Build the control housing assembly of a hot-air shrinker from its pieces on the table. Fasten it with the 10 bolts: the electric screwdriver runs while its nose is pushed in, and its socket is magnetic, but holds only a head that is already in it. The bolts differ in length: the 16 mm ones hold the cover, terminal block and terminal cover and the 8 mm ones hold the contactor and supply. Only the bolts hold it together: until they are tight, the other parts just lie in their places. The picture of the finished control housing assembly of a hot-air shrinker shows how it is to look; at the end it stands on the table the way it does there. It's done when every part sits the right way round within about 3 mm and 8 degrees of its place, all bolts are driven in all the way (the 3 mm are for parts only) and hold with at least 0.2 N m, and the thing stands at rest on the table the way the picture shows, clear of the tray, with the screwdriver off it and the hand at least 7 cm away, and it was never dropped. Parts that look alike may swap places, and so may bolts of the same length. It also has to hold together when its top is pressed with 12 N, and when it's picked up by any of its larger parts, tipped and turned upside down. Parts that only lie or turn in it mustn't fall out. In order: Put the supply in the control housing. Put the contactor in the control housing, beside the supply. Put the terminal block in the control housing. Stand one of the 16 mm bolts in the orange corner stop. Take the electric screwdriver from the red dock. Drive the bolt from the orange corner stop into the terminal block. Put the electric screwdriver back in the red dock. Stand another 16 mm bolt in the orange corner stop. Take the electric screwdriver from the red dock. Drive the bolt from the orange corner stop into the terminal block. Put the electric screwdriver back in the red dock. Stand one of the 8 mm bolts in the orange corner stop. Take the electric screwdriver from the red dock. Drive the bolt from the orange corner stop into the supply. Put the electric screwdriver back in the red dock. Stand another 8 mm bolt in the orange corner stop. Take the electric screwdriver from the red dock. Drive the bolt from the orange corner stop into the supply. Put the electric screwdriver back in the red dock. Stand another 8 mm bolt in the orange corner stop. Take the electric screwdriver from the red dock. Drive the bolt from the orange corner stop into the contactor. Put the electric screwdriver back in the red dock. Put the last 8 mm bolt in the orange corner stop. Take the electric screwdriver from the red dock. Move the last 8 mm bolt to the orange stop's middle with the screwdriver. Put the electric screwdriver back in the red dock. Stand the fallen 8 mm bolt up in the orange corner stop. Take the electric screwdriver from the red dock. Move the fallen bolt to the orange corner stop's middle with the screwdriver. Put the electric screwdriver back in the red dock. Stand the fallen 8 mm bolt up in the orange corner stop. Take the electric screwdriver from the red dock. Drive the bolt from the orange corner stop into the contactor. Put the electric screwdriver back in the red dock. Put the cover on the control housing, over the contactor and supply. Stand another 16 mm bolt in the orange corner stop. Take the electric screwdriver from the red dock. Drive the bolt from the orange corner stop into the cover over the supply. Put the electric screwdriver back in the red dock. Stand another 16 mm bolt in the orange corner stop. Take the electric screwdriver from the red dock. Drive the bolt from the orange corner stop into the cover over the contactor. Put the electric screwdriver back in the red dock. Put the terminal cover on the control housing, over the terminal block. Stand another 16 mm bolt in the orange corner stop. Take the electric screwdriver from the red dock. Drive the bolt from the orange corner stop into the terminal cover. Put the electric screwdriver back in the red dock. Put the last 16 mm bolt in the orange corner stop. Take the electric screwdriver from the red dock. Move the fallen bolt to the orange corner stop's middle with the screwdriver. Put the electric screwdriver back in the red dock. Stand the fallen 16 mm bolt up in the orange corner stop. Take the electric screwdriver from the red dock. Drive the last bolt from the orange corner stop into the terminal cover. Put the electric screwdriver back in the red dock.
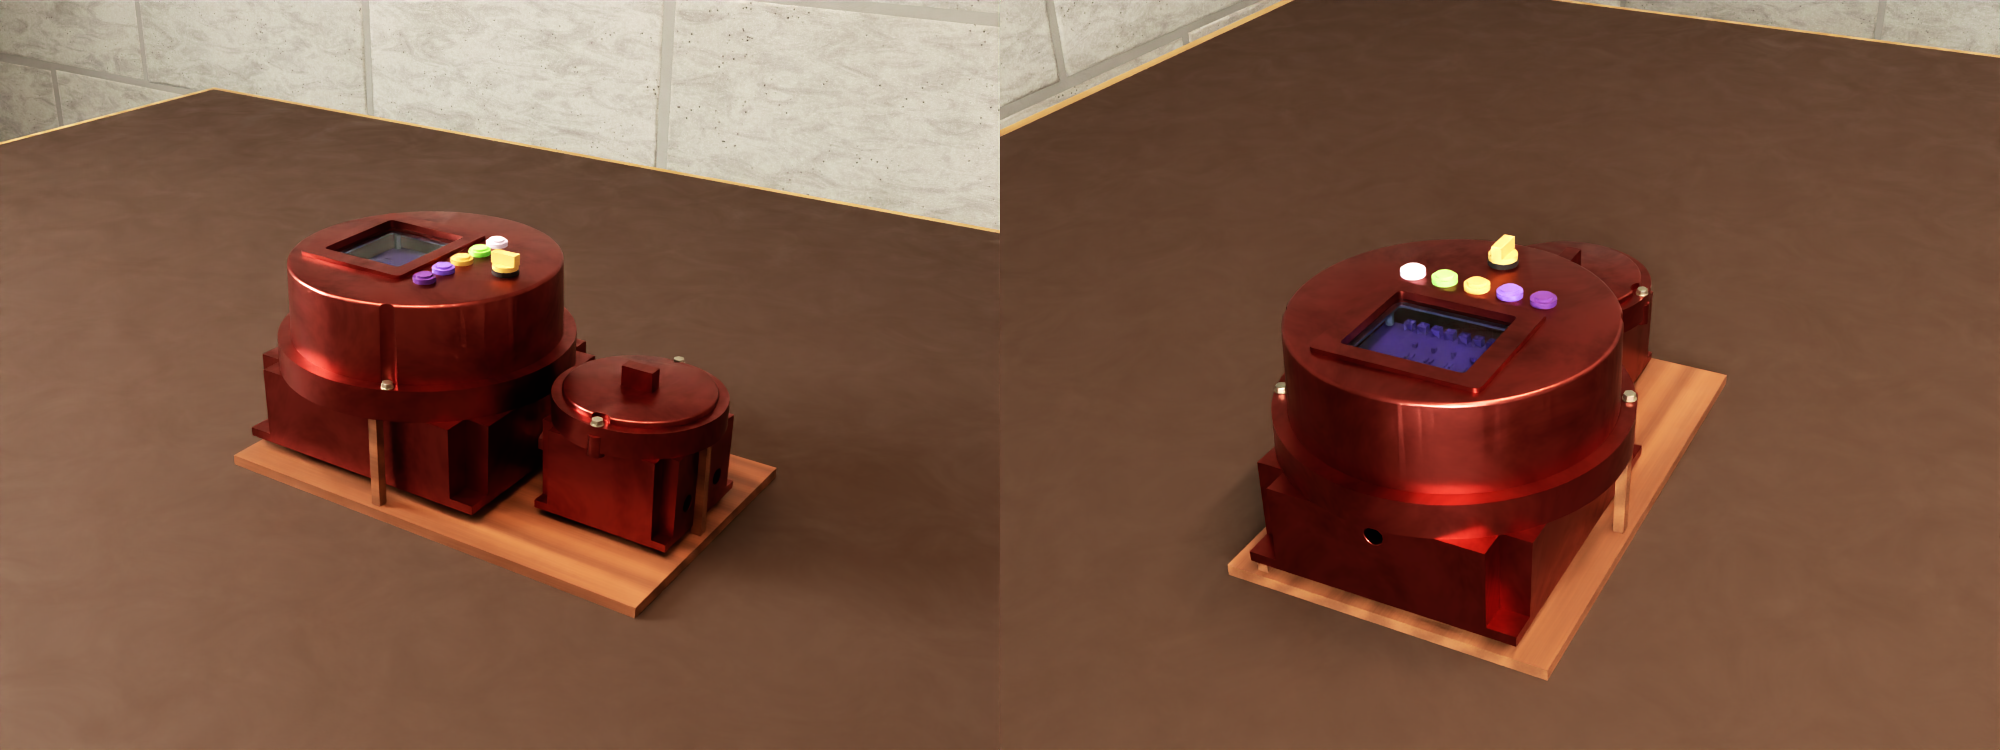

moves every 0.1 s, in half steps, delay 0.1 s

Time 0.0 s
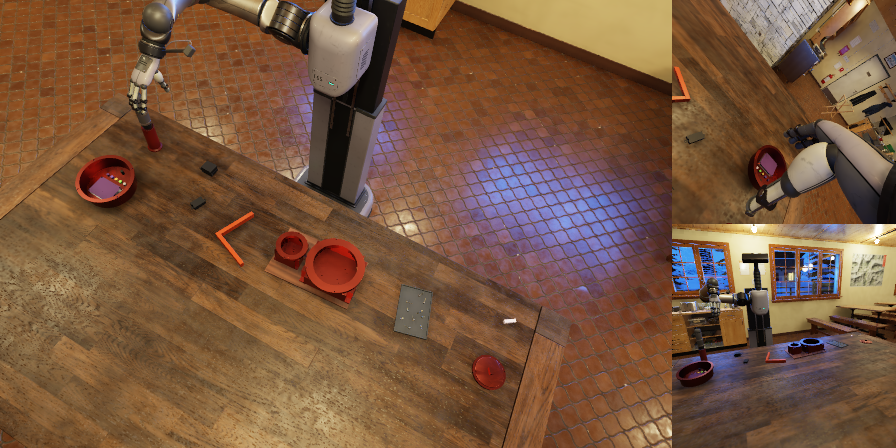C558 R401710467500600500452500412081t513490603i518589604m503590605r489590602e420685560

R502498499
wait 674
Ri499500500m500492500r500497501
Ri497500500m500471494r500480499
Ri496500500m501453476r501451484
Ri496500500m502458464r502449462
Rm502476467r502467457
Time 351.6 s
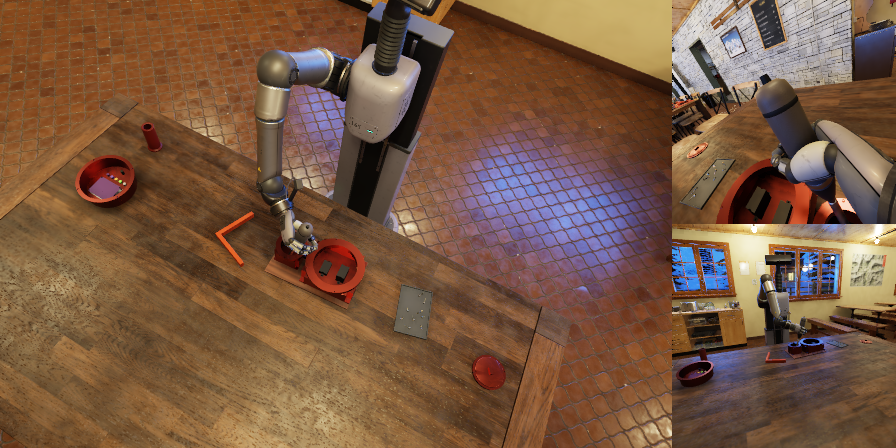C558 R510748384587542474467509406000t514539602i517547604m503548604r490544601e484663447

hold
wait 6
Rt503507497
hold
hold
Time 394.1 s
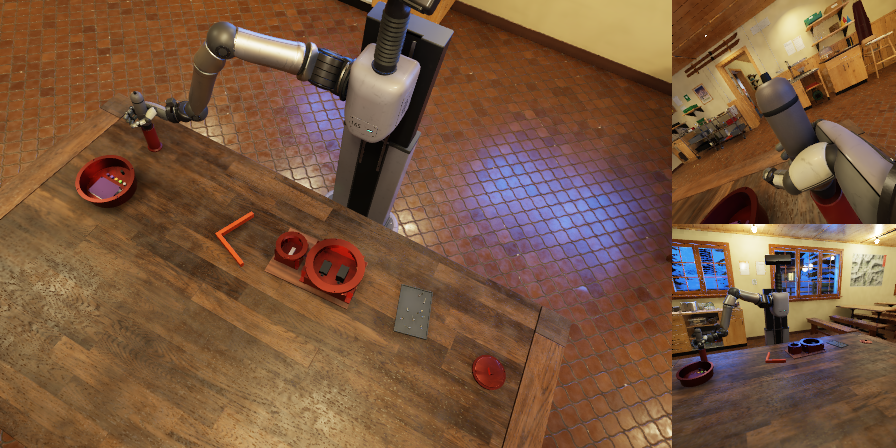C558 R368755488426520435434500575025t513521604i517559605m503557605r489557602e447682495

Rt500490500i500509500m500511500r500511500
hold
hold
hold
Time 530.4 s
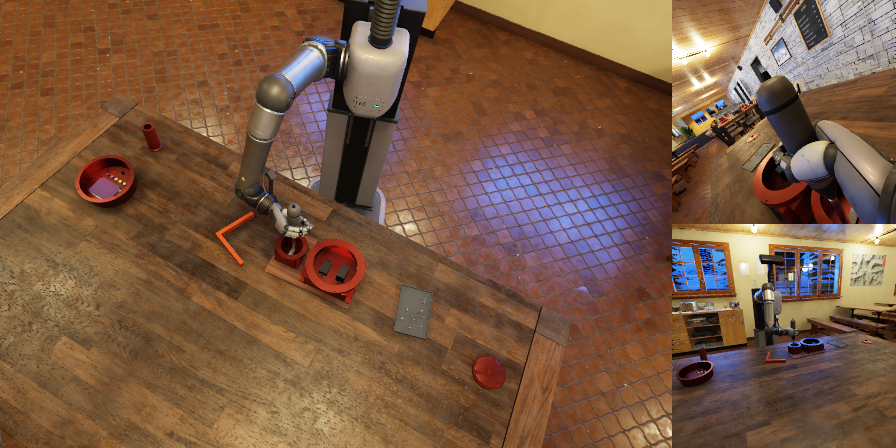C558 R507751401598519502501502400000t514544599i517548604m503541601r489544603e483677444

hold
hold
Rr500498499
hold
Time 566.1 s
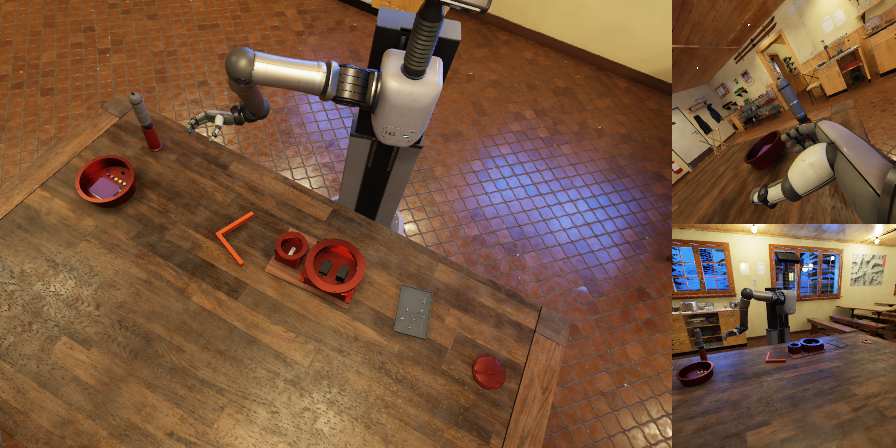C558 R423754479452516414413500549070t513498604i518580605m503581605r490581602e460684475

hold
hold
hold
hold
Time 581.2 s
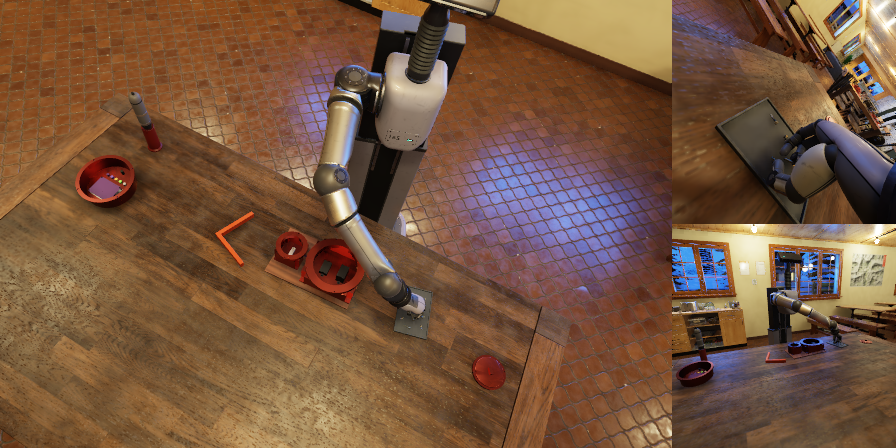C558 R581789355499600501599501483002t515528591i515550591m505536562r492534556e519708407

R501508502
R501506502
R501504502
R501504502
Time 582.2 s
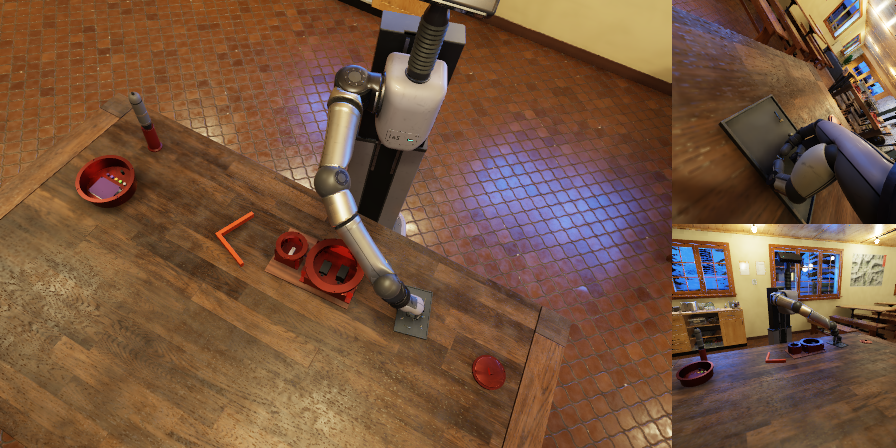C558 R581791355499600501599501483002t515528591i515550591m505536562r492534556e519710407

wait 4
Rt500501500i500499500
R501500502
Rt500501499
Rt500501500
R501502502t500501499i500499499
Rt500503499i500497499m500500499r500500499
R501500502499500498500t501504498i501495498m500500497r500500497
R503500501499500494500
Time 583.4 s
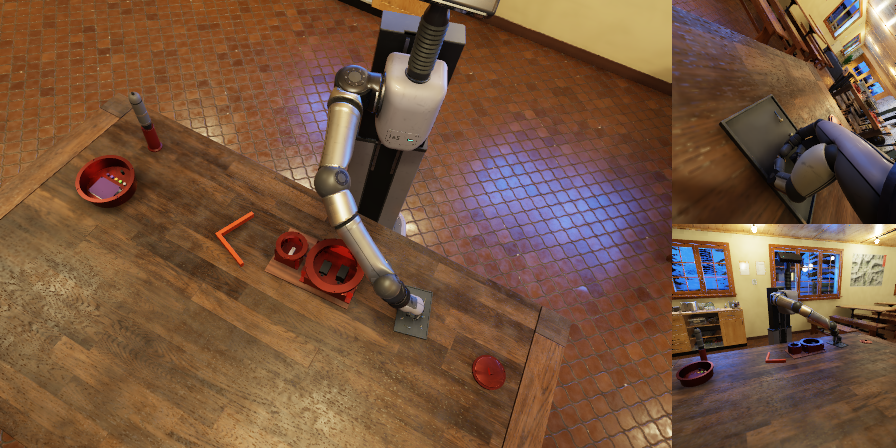C558 R581791355499600501599501483000t515531590i516548591m505536562r492534555e519710407

R504500500498500489500t500503499m500500497
Rt500501500i500499500m500500497r500500498
Ri500500501r500500498
Rm500500498r500500498
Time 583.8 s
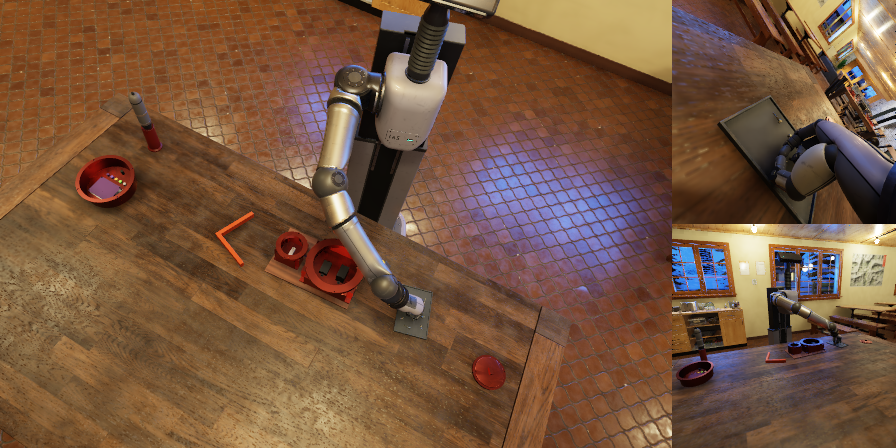C558 R581791355504600500599496483000t515533589i516545590m505537558r492534552e518712408

Rt500500501r500501499
R501500502t499498501i499501501m500500501r500501500
Rm500500503r500500502
Rr500499503
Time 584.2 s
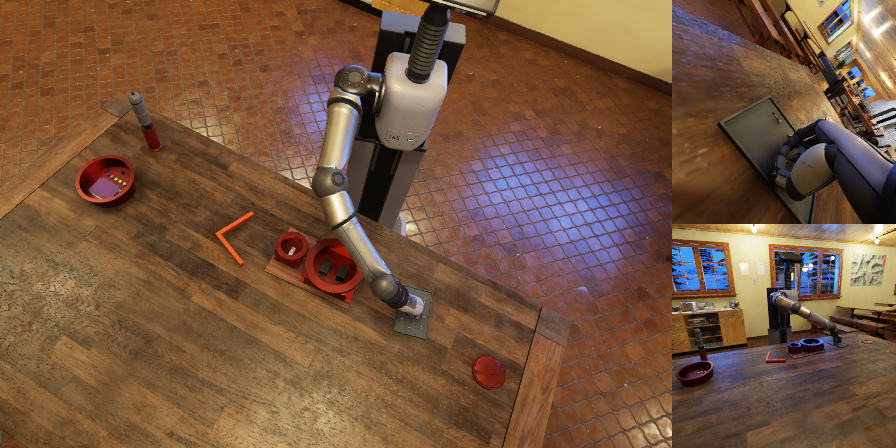C558 R581791355504600500599496483000t515533590i516545591m505536557r492535551e518712408

Rt500499501i500502501
Rm500500502r500500502
Rr500500502
Rm500500502
Rt500504501i500496501m500500502
hold
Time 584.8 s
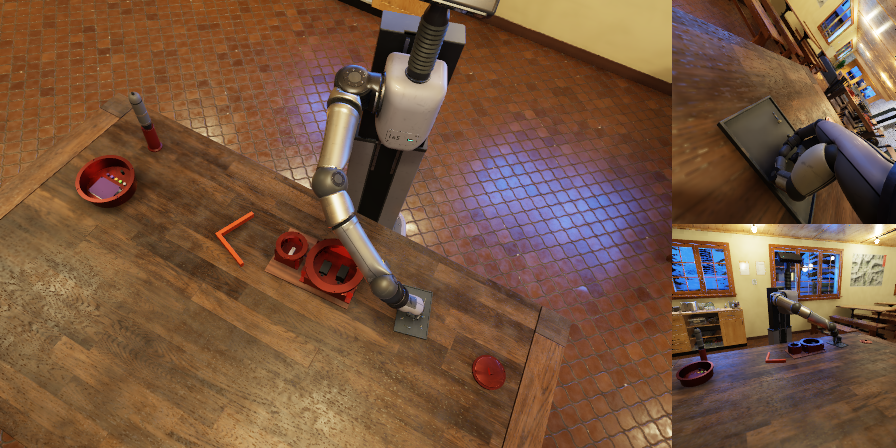C558 R581791355504600500599496483000t515533590i516546591m506536561r492534555e518712408

hold
Rt500501498i500499498
Rt501503497i501497497m500500498r500500498
R500502500m500500497
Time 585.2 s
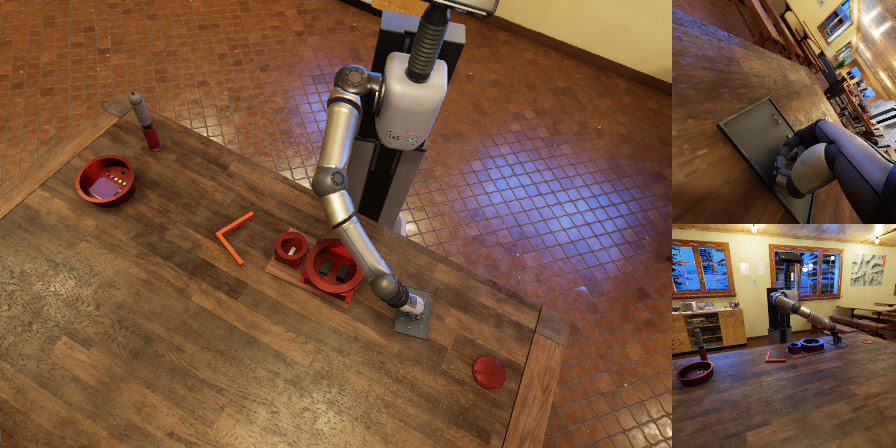C558 R581791355504600500599496483000t515534591i516544592m506536562r492534555e518712408

Rt501505498i501495498r500500497
Rt500505498m500500497
Rm500500497r500500498
Rr500500498
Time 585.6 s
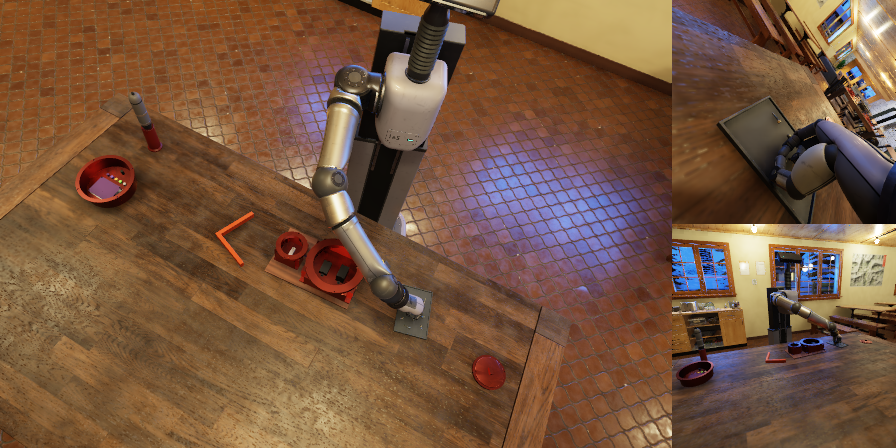C558 R581791355504600500599496483000t515534590i516545591m506536559r492534552e518712408

Rm500500497r500500498
Rr500500498
Rm500500497r500500498e488520507
hold
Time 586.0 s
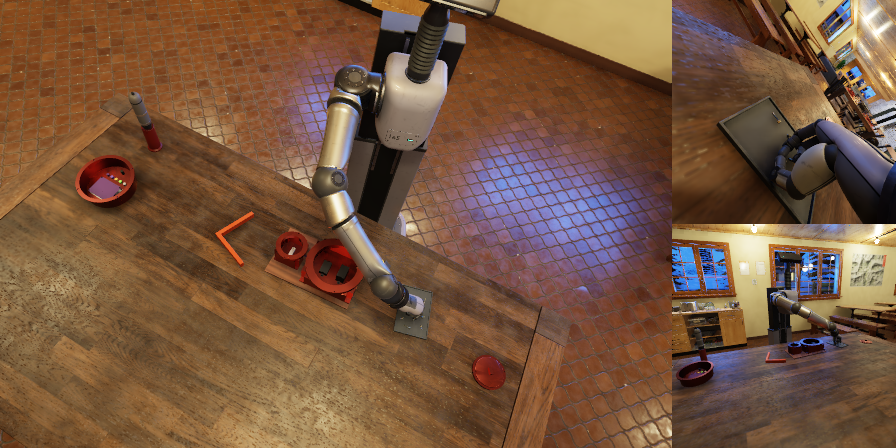C558 R581791355504600500599496483000t515534590i516545592m506536555r492534550e518712408

Rm500501498r500501498
R501500502
hold
Rr499501499
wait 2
Rr500501500
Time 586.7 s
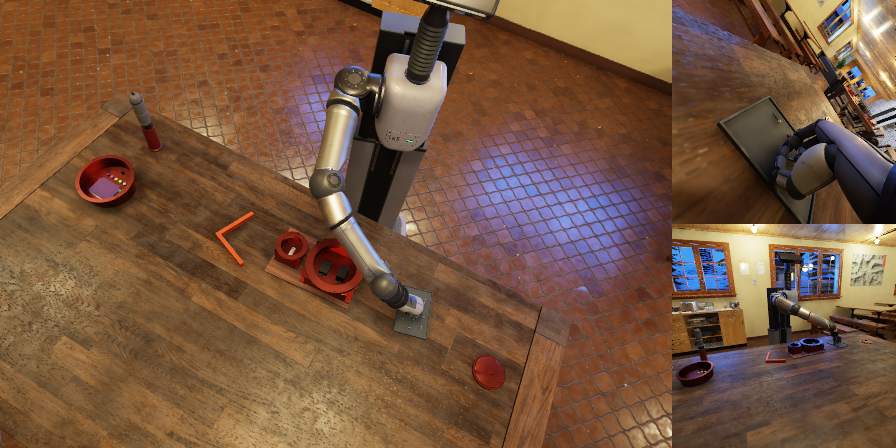C558 R581791355504600500598496483000t515534590i516544592m506537553r491536547e516715409

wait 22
R501498502t501504498
R501492502i501496498
R501484502m500500501r500500501
R500474500t500503498i500497498r500499501
R500462500m500500502r500499502
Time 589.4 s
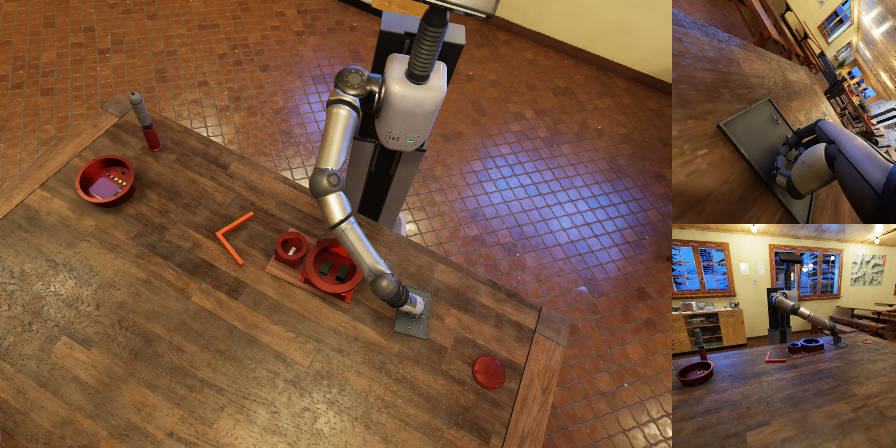C558 R581790355504600500599496483000t515534590i517544592m506537553r491536547e516714409

R501446502
R502438503
R502440503t501503499m500500501
R501452502
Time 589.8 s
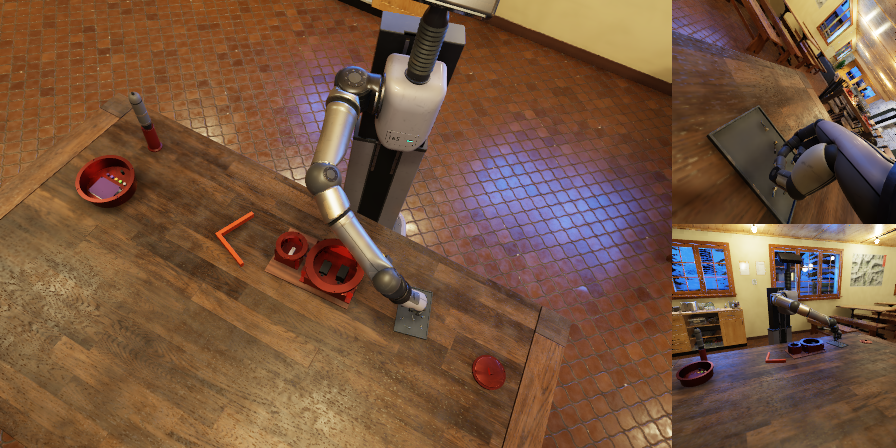C558 R581783355504600500599496483000t515534590i516544592m506537555r491535549e513708408

R501472502r500500501
hold
Rm500500501
hold
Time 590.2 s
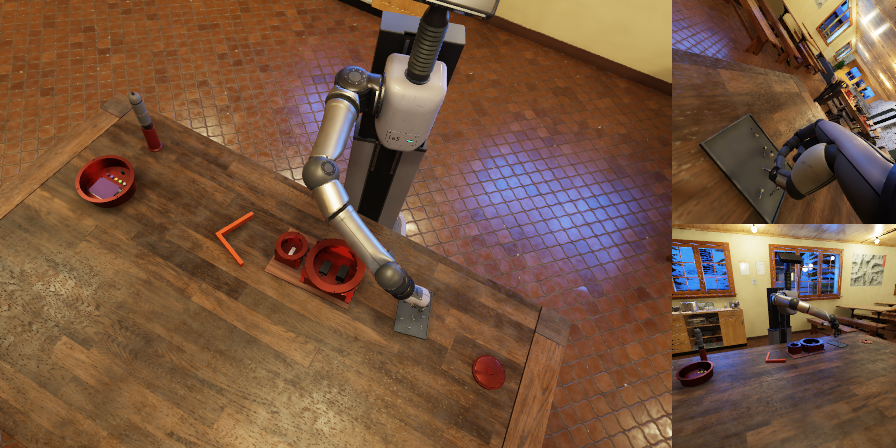C558 R581776355504600500599496483000t515534591i516544592m506537555r491535550e512704408

hold
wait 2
B495499500
B482498500
B467496500
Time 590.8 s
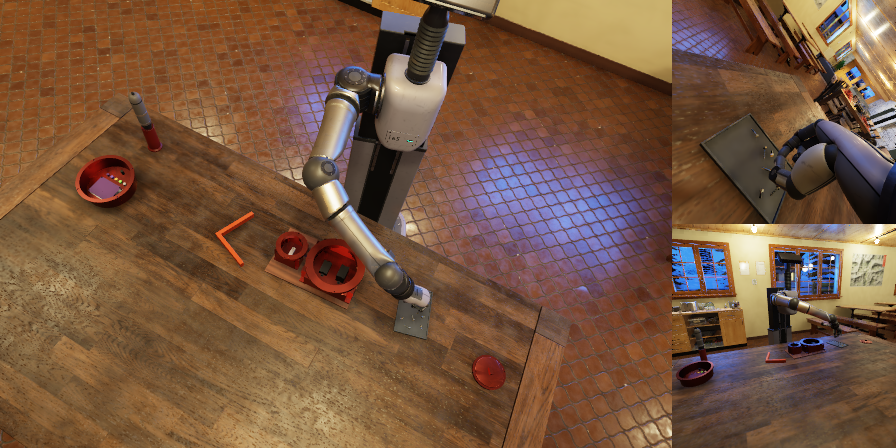C558 R581776356504600500598496483000t515534591i516544592m506537556r491535550e512704409

B454495500
B447494501
B445493501
B448493500
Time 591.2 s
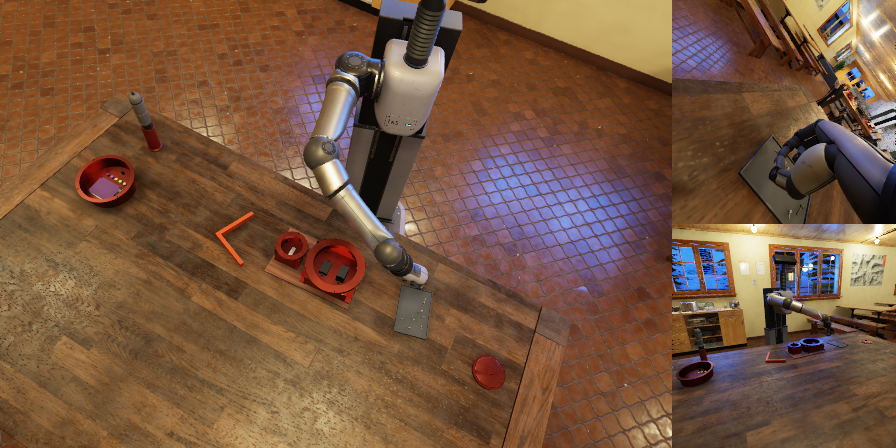C558 R582776375504600500599496483000t515534591i516544592m506537556r491535550e512703427

B455495500
B468496500
B483498500
Rt500503498
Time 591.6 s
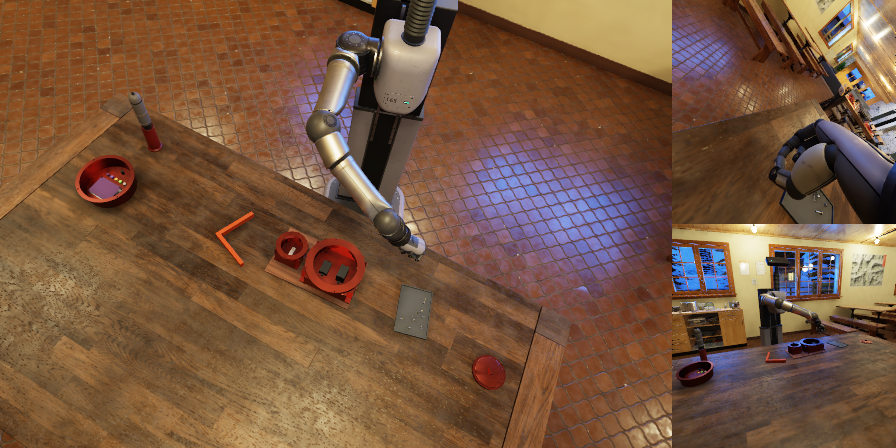C558 R583775395504600499599496483000t515534591i516544592m506537556r491535550e513704446

hold
hold
hold
hold
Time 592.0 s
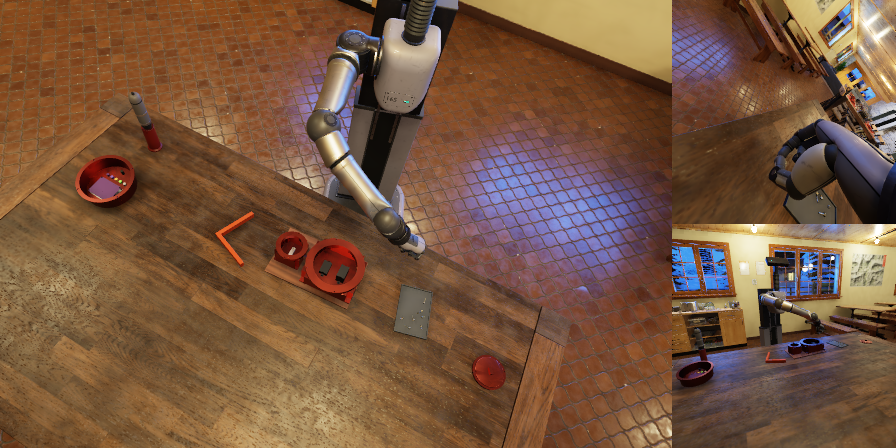C558 R583776395504600500599496483000t515534590i516544592m506537556r491535550e513704447

Rt500503499
hold
hold
hold
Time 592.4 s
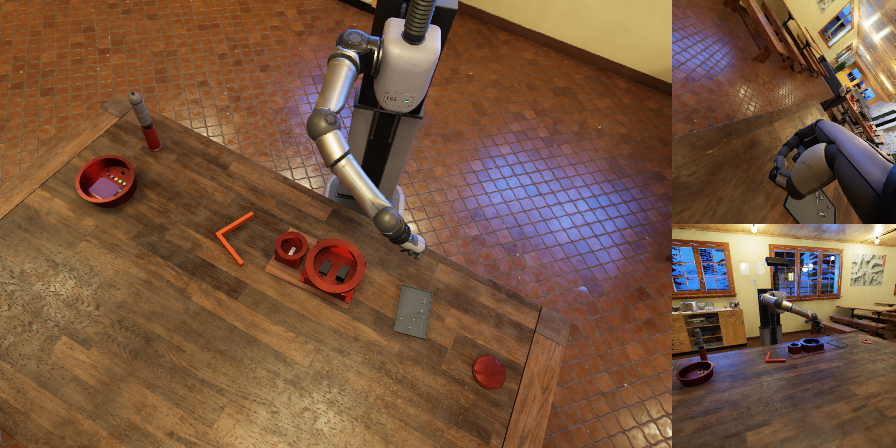C558 R583776395504600500599496483000t515534591i516544592m506537556r491535550e513704447

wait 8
R496494500500502500500
R485486502500506500500
R464474503500510500500
R445462506500516500500
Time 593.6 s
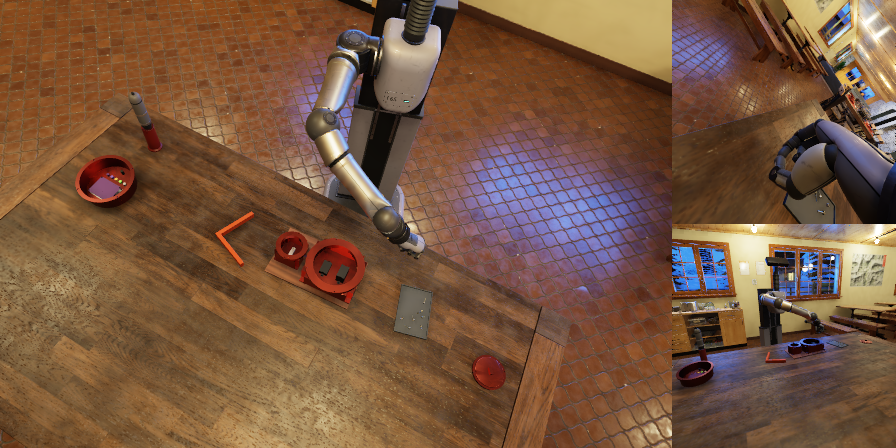C558 R582775395504600500598496482000t515534591i516544592m506537556r491535550e512703448

R423454508500522500500
R406450511500528500500
R392450513500532500500
R385454512500534500500
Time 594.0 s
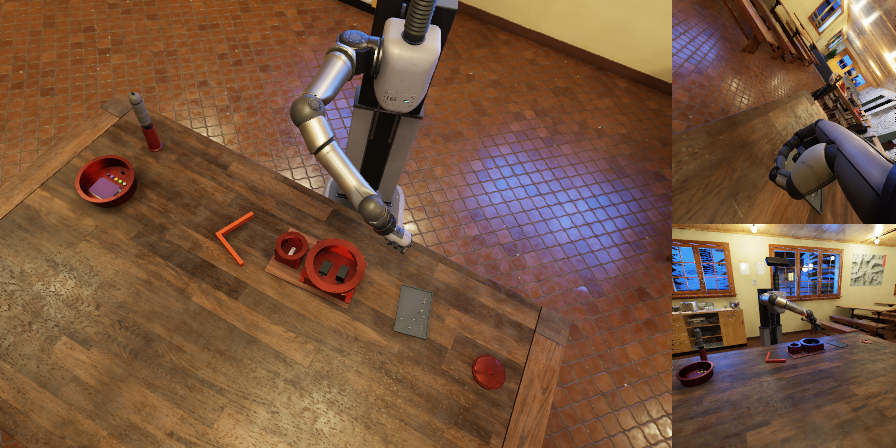C558 R569768396504600499595496470000t515534591i516544592m506537556r491535550e500695452

R384460513500536500500
R384468513501536502500
R384474513501538502500
R381482513501538502500
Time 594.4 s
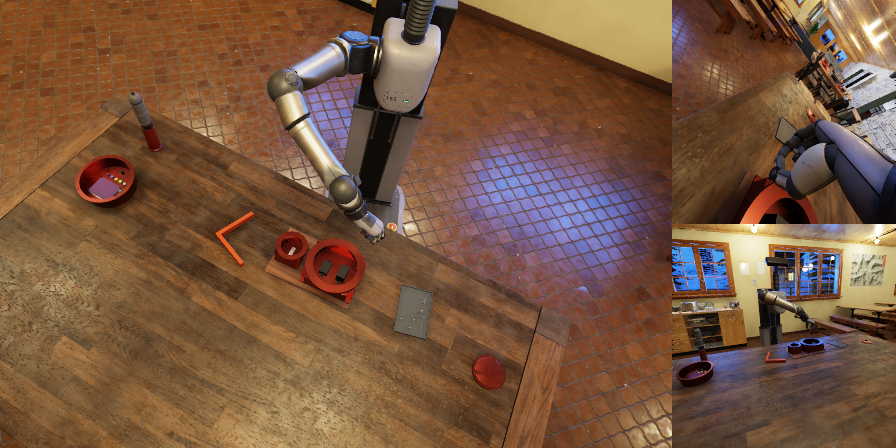C558 R548761399504600498586496450000t515534591i516544592m506537556r491535550e486686463

R379488509500538500500
R378492508500536500500
R378494508500536500500
R379496509501538502500
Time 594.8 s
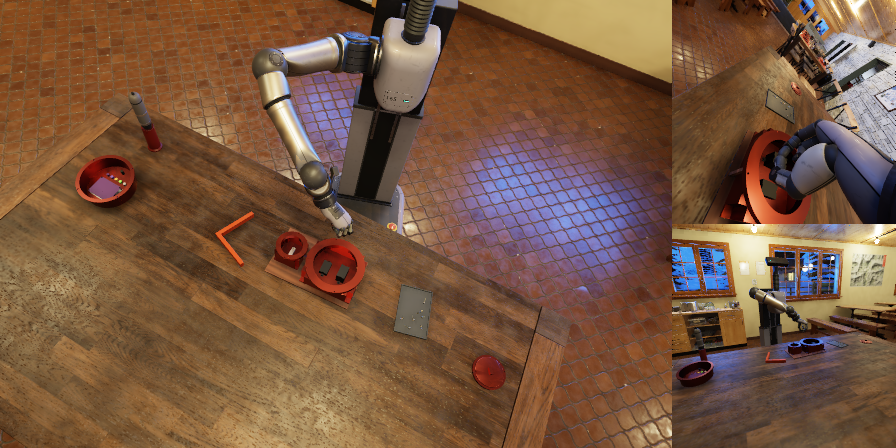C558 R526758401503600497572496431000t515534591i516544592m506537556r491535550e476682476

R380500511501538502500
R380502511501538502500
R380504511500538500500t499503498
R378504512500538500500
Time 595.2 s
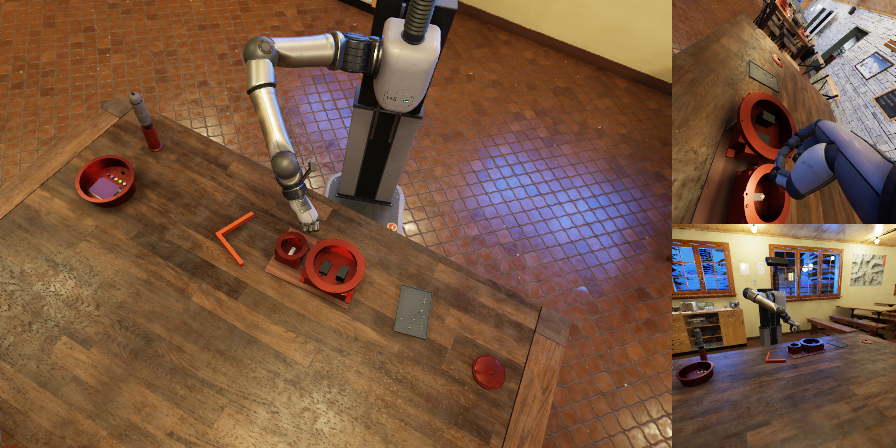C558 R504758403503600497554496416000t515534591i516544592m506537556r491535550e470683487

R378508512500536500500
R381514513501536502500
R384522513501536502500
R385530512501538502500
